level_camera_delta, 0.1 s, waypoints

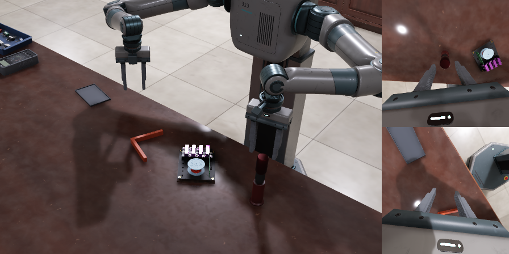R -198 1078 1719, 0 100 0, 100 0 9, 60. L 247 1002 1234, -1 100 0, -89 -1 45, 62. Base. Camera 1217, 1 60 80, 100 -2 0

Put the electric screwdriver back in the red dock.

R499500500499500499500 L500475500500500500500 B500500500
